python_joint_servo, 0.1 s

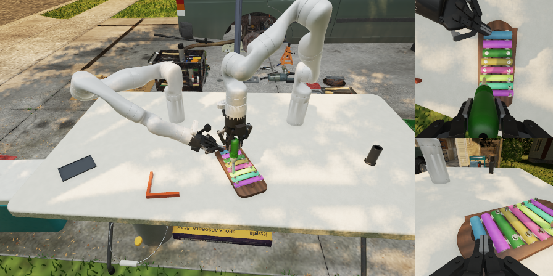R joints -41 81 -52 128 -43 9 153, 352 -73 44, -7 89 -46, 100 8 0, 0. L joints 24 41 -27 74 19 69 -76, 491 -9 184, 0 0 -100, -41 91 0, 36. Camera 1209 -29 790, -78 -9 -62, -9 100 -3
right.servo_j([-0.714, 1.408, -0.914, 2.236, -0.758, 0.156, 2.677])
right.gripper.move(0.000)
left.servo_j([0.414, 0.718, -0.470, 1.299, 0.324, 1.200, -1.323])
left.gripper.move(0.036)

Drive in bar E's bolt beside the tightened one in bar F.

right.servo_j([-0.709, 1.412, -0.910, 2.234, -0.759, 0.142, 2.677])
left.servo_j([0.412, 0.724, -0.469, 1.308, 0.325, 1.185, -1.323])
left.gripper.move(0.026)
